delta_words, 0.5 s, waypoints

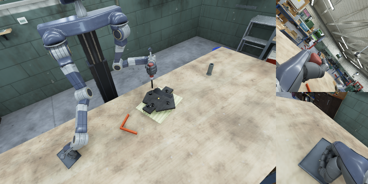R -531 831 330, -14 96 -26, -90 -2 43, 0, tips 18 39 105, 20 52 107, 7 43 69, -10 40 61, -21 40 55. L -15 527 767, -69 -9 -72, -72 14 68, 0, tips 36 -64 102, 20 -35 72, 6 -34 72, -9 -29 68, -20 -28 67. Base. Camera 829, -8 68 73, 99 12 0

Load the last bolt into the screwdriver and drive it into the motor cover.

R left 1 up 6 tipaway 0t501504499i501496498m500500495r500501496l500501497 L left 1 near 1 tipaway 0t497490494i501492481m499490482r498487481l499489481 B500500500
